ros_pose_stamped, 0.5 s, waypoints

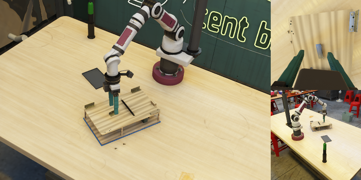R 473 -39 115, 10 12 -99, -61 -78 -16, 60. Camera 1498 624 1301, -66 -36 -66, -52 85 5
pose: {position: {x: 0.4729, y: -0.0392, z: 0.1152}, orientation: {x: -0.942, y: 0.327, z: -0.028, w: 0.074}}
gripper: {position: 0.0599}

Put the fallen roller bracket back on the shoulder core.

pose: {position: {x: 0.4727, y: -0.0357, z: 0.1053}, orientation: {x: -0.979, y: 0.183, z: -0.089, w: -0.013}}
gripper: {position: 0.0209}
